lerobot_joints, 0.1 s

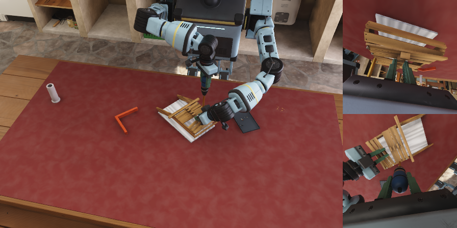R joints 141 6 -102 89 -67 81 -50, 460 37 253, 1 -1 -100, -77 -64 0, 36. L joints 107 18 -93 60 -51 77 -92, 546 25 102, -40 -57 -72, 81 -58 1, 17. Torso joints 398. Base. Camera 1561 153 1241, -65 -17 -74, -22 97 -3
{"right_j1.pos": 140.8, "right_j2.pos": 5.9, "right_j3.pos": -102.4, "right_j4.pos": 89.4, "right_j5.pos": -66.6, "right_j6.pos": 81.3, "right_j7.pos": -50.4, "right_grip.pos": 33, "left_j1.pos": 106.8, "left_j2.pos": 17.8, "left_j3.pos": -92.8, "left_j4.pos": 59.6, "left_j5.pos": -51.3, "left_j6.pos": 77.1, "left_j7.pos": -92.5, "left_grip.pos": 16, "t1.pos": 398.3, "forward.pos": 0.0, "left.pos": 0.0, "turn_left.pos": 0.0}

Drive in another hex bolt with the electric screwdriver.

{"right_j1.pos": 139.8, "right_j2.pos": 6.2, "right_j3.pos": -103.2, "right_j4.pos": 90.1, "right_j5.pos": -67.4, "right_j6.pos": 80.0, "right_j7.pos": -50.2, "right_grip.pos": 24, "left_j1.pos": 106.6, "left_j2.pos": 17.3, "left_j3.pos": -92.6, "left_j4.pos": 59.5, "left_j5.pos": -50.9, "left_j6.pos": 77.3, "left_j7.pos": -92.7, "left_grip.pos": 9, "t1.pos": 397.8, "forward.pos": 0.0, "left.pos": -0.1, "turn_left.pos": 0.0}
